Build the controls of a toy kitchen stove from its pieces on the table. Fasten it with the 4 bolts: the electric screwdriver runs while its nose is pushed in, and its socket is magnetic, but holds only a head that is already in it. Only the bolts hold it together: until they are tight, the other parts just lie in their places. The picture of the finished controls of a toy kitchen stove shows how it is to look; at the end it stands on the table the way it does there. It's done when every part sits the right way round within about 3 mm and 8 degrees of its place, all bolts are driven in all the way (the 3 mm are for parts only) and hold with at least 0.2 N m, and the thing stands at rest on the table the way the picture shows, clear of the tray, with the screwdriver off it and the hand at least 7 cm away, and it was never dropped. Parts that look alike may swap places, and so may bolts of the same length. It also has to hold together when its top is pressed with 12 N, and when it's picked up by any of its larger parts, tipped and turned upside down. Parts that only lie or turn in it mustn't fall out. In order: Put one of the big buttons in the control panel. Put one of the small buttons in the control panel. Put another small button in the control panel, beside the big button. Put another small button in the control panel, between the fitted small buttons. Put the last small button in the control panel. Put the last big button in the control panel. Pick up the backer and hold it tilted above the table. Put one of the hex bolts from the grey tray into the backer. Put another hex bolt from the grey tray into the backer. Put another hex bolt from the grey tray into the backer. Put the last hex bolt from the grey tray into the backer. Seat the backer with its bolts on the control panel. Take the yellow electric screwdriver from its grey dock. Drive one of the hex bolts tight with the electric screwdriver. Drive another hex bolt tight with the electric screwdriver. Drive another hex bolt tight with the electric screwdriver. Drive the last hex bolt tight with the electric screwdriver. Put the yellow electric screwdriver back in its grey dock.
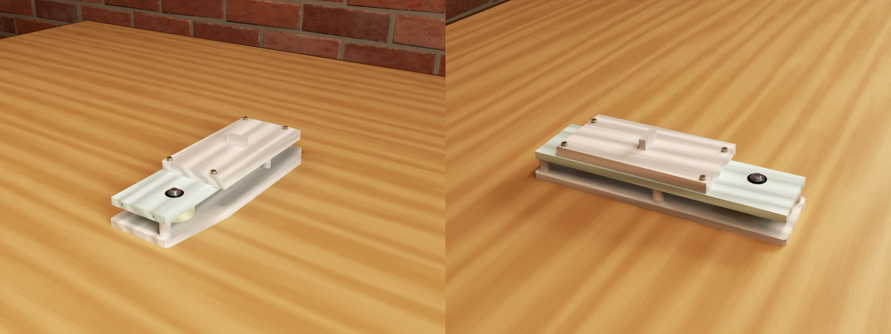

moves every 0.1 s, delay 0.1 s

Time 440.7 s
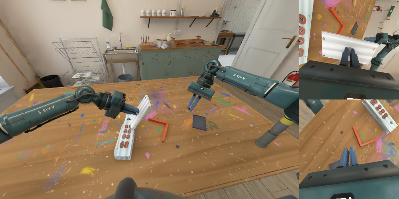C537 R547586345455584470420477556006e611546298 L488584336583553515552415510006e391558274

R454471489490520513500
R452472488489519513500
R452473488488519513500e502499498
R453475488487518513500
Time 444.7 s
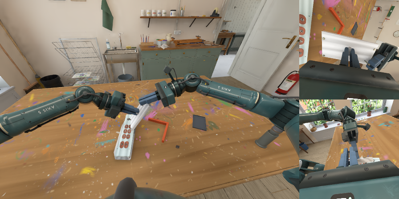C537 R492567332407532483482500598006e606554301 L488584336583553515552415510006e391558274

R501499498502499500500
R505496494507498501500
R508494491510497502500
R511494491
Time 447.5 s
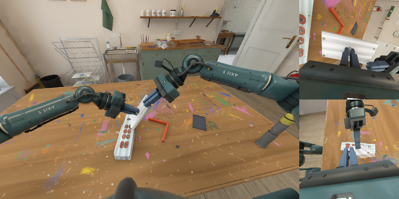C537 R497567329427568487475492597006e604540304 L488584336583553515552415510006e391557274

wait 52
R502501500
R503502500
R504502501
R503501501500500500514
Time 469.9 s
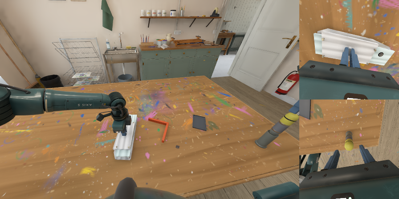C537 R649571325501600500596499528063e634541256 L469618332501600501503499600006e412536290

hold
hold
hold
hold
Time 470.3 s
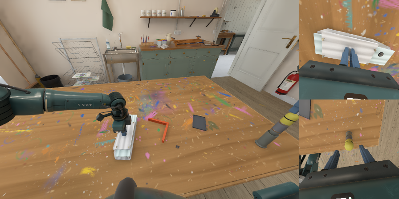C537 R649571325501600500596499528063e634541256 L469618332501600501503499600006e412536290

hold
hold
hold
hold
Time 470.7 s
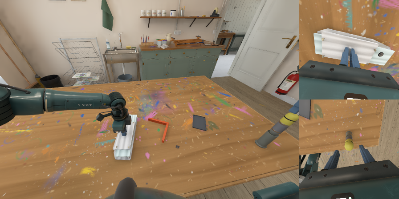C537 R649571325501600500596499528063e634541256 L469618332501600501503499600006e412536290

hold
hold
hold
hold
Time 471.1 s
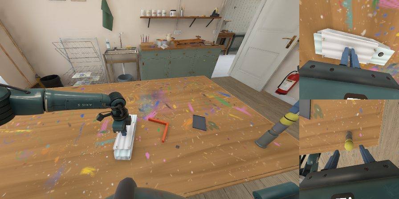C537 R649571325501600500596499528063e634541256 L469618332501600501503499600006e412536290

hold
hold
L500500500500500500515
L500500500500500500514
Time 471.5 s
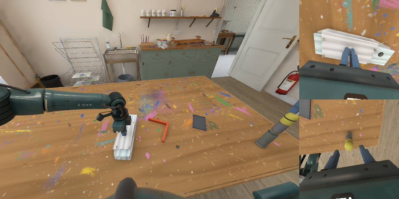C537 R649571325501600500596499528063e634541256 L469618332501600501503499600011e412536290

R500503500 L499496500
R500509498 L499489500
R500518497 L499481500
R500526498 L500474499
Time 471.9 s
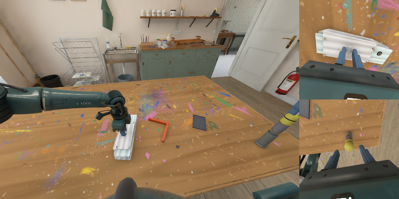C537 R649574324501600500596499528063e634541254 L469614332501600501503499600020e411534290

R501529499 L500473499
R501528501 L500476500
R501525501 L500482500499500500500
R500522500 L500487499498500501500
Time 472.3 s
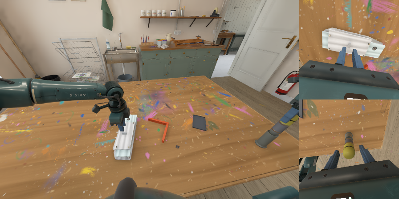C537 R649586324501600500596499528063e635541252 L469604331501600501503499600020e410529289

R500519500 L500492499498500501500
R499514500
R499510500
R500507500
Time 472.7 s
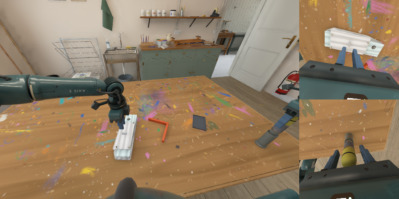C537 R649592324501600500596499528063e635541251 L469602331500600500503500600020e411528289

R500505500
hold
hold
hold
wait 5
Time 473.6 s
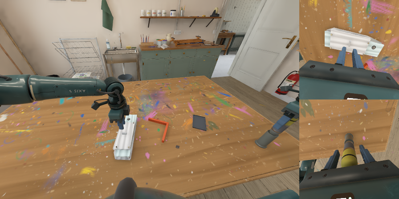C537 R649594324501600500596499528063e635541251 L469602331500600499503501600020e411528289

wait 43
R500500500500500500460
R500500500500500500460
R500500500500500500460
R500500500500500500460
R500500500500500500460
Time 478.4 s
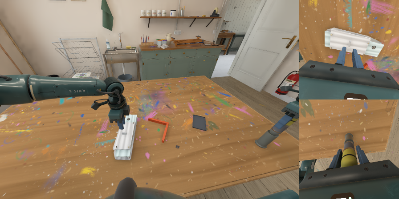C537 R649594324501600500596499528034e635541251 L469602331500600499503501600020e411528289

R500500500500500500466
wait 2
R500498500 L500500500500502499486
R500491500 L500500500500507498500
R500480500 L500501500501513496500
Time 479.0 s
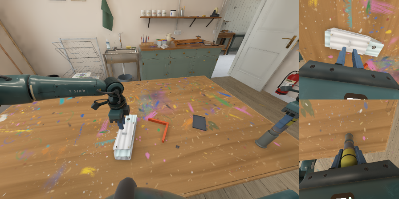C537 R649593324501600500596499528034e635541251 L468602331501600500505500600012e410529288

R500467501 L500502500503521493500
R500460502 L499502501504527491500
R499459502 L498501501506532490500
R499462501 L498501501508535490500
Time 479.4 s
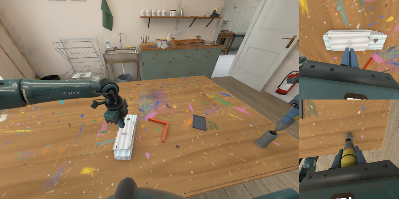C537 R649580325501600500596499528034e634541254 L468603331511599502536494593003e403533285

R498467501 L498501501510536490500
R498473499 L498502501510533491500
R496481497500499500500 L498501500508525493500
R494487495500498500500 L500500500507518495500
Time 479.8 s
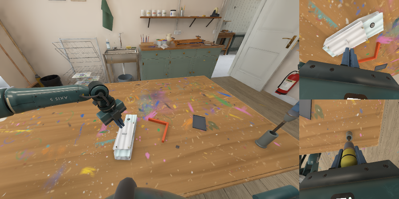C537 R648567325501600500596499528034e634540257 L467604332527596506573476564003e396538281

R493490495500497500500 L500500500506515496500
R493490495 L499501500506514497500
R488490491500496500500e501496492 L499501500507516496500e492504494
R475488482500492500500e503492481 L499501500511524494500
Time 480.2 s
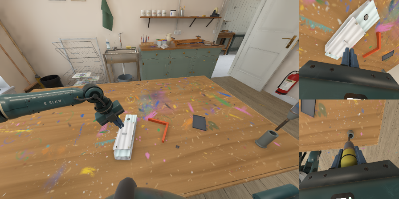C537 R646564323501600500595499531034e634540256 L467604332533594507582468547003e394540279

R463488474500488500500e503489471 L498500500516531492500
R458489469500487500500e502486467 L497501500519533492500e485518485
R458492468500486501500e499481465 L497501500520532492500
R457493467499486501500e496476465 L498501500521532492500e487520485
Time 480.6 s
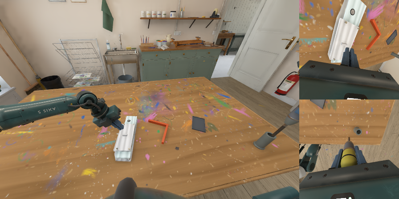C537 R631562312501600501589499546034e635537242 L466607332547587511588453497003e388549273

R453492467499485500500e494471466 L498500501523531493500
R452493470500485500500e492469470 L498500501525530493500
R453496474500485501500e490469475 L498503501525528493500
R452497476500485501500e488470480 L498503501525526494500
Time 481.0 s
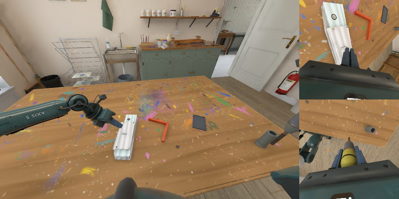C537 R612558299502600501577498564034e632523230 L466605333562577514570454445003e384553267

R451497477500484501500e491480488 L498502500524523495500
R451498478499484501500 L498502500523521495500
R449499481499484501500 L498503500521518496500
R445500484500484501500 L499504500519515497500
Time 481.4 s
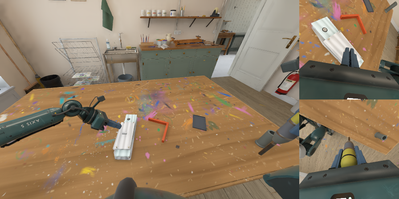C537 R592557290501600500561499579034e630518229 L465605333573567517544474414003e382560262

R444501487500484501500e502493533 L498505500517513497500
R448501490500485501500e495478531 L498506500514510497500
R451501493500485501500e486464527 L498506500512508498500
R450500495500485501500 L499509500508506499500
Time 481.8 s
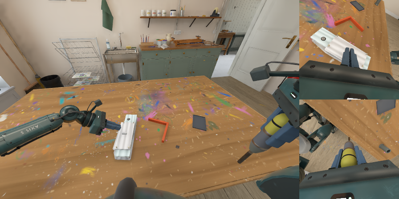C537 R570558285502600501541499591034e628510241 L464608333578559519528493404003e382566259

R447500497500484501500 L499512501505504499500
R445500499500483501500 L500514501
R445501500499483501500 L500514500
R445502502499484502500e455465539 L501511500
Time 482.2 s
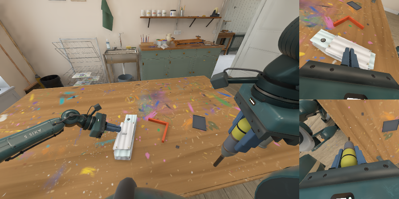C537 R549558284502600501519498598034e612487252 L464613333580557519523499403003e383569259

R444502505500484502500e458480550 L501507499
R445502508500484502500e459491556 L501504499
R447501509500484502500e459498556
R457501508500487502500e468507549
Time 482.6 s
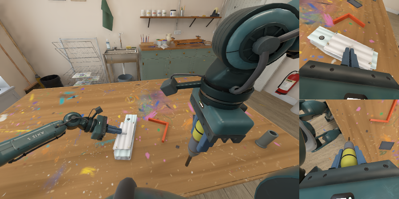C537 R530560285502600501499499600034e598481268 L464615333580557519523499403003e384570259

R469501507500491501500e480518545
R476502507500493501500e487533550
R478502507500493501500e489548558
R483501507500495502500e491548549
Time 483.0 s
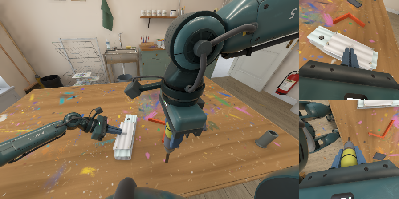C537 R514561288501600501482499598034e587493295 L464615333580557519523499403003e384570259

hold
R498499501
hold
hold
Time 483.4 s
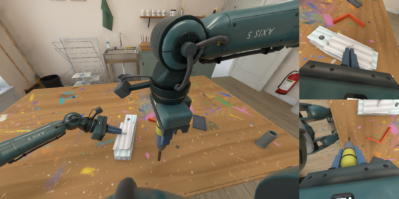C537 R511561289499600501479499598034e586500301 L464615333580557519523499403003e384570259

hold
hold
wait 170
R505499503
R511499506e512498492
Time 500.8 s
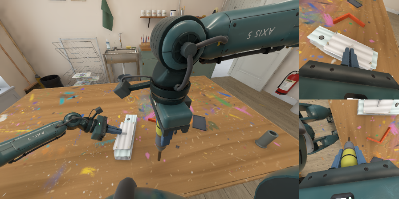C537 R512561290499600501479499598034e586500301 L464615333580557519523499403003e384570259

R520499511
R527499515
R535500518
R539500520
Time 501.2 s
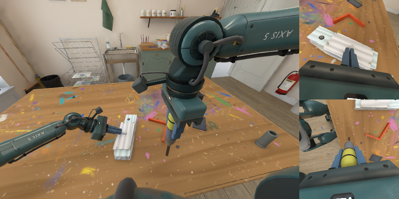C537 R520561295499600501479499598034e594502297 L464615333580557519523499403003e384570259

R541500520500500499500e536514478
R539500520
R536499518
R533499517
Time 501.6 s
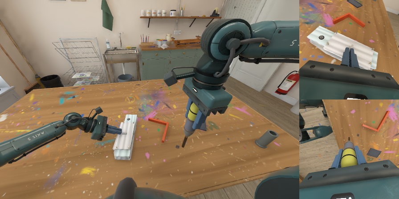C537 R538562304500600501479499598034e612510287 L464615333580557519523499403003e384570259

R530500514
R527500512
R523499511
R519499510
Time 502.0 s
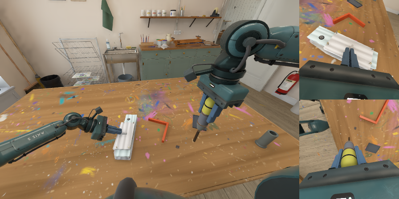C537 R550562309500600501479499598034e619517281 L464615333580557519523499403003e384570259

R515499508
R512499507
R509499505e503500495
R506499503
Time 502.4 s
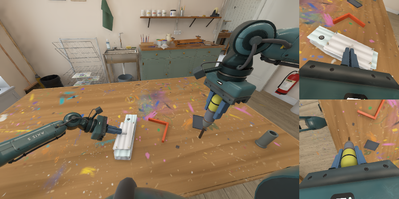C537 R555562312500600501479499598034e622519279 L464615333580557519523499403003e384570259

hold
hold
R500499500
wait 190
R501499500
R506500499
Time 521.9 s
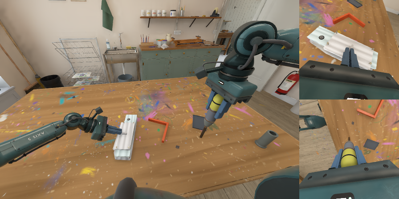C537 R556562313500600501479499598034e622519278 L464616333580557519523499403003e384570259

R513501497
R524503495
R533505493500499500500
R539508492
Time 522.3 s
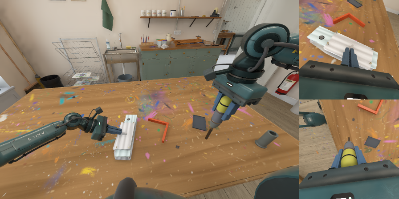C537 R565564311500600501479499598034e628526272 L464616333580557519523499403003e384570259

R541510491
R543510489
R543509488
R537507489
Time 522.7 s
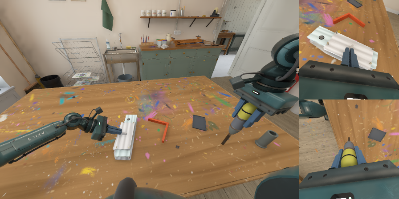C537 R583568307500600501478499598034e633542258 L464616333580557519523499403003e384570259

R529505492e503521480
R525504494e502510480
R529505494499500499500e502506476
R537508493e502507470
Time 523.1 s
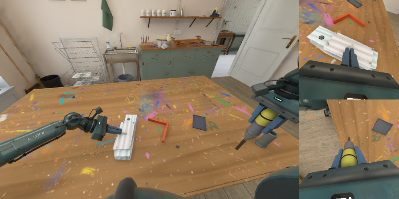C537 R595572304501600500478500598034e635550249 L464616333580557519523499403003e384570259

R541511493
R540511496e499510475
R534508502
R525508508
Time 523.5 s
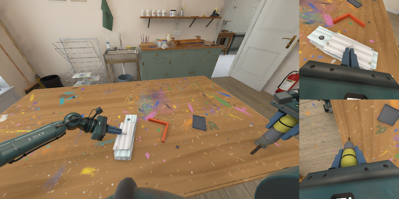C537 R611577302501600500478500598034e634553239 L464616333580557519523499403003e384570259

R512508514e500505508
R497507522
R485506528e501495527
R475504531
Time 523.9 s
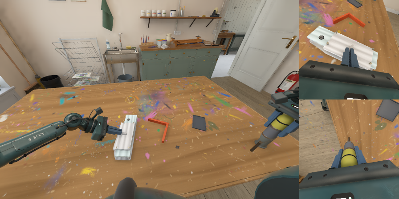C537 R613580309501600500478501598034e634553242 L464616333580557519523499403003e384570259

R470502533
R466500533
R464500532
R461500530
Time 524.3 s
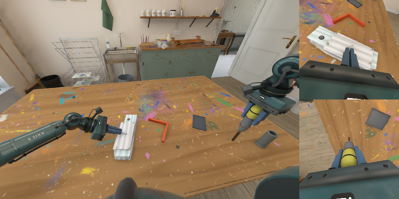C537 R599580324501600500478501598034e633541260 L464616333580557519523499403003e384570259

R459500527e487468536
R458498523
R457496520e481467532
R456497518
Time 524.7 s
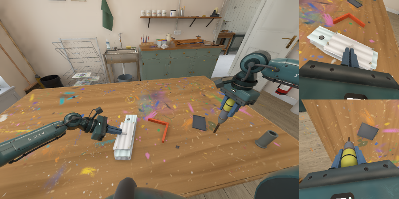C537 R581580334501600500478501598034e627528275 L464616333580557519523499403003e384570259

R455495515
R454494510
R454493505
R455493500
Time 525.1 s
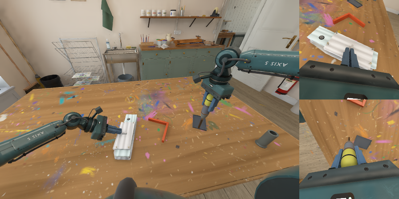C537 R563578339501600500478500598034e616517287 L464615333580557519523499403003e384570259

R456493495
R457492490
R457491487
R457490486
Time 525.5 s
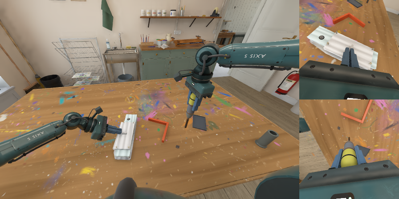C537 R545576335501600500478500598034e606510294 L464615333580557519523499403003e384570259

R458490486e475487514
R463490488
R468491490
R475492492
